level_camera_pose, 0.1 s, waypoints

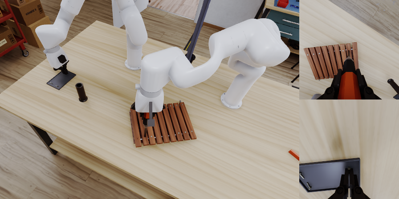R -459 857 884, 16 99 -6, 55 -4 84, 2. L 40 645 444, 0 100 2, -100 0 -7, 30. Camera 887, 6 78 62, 100 -8 0
R385714471516599494555496584002 L510661361500600502400500493030

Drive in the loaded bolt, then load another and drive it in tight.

R386715471516599495554495584000 L510661361499600502400499494000
